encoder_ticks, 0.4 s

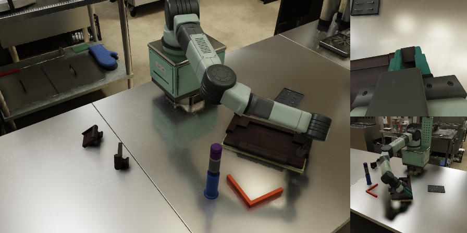R joints 22 104 83 61 -52 74 -91, 524 188 57, -36 61 -70, 86 50 -1, 28. Camera 972 -709 882, -63 42 -65, 56 83 0
2296,3226,2994,2743,1455,2890,1011,28

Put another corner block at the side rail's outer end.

2302,3226,2991,2749,1454,2890,1010,0
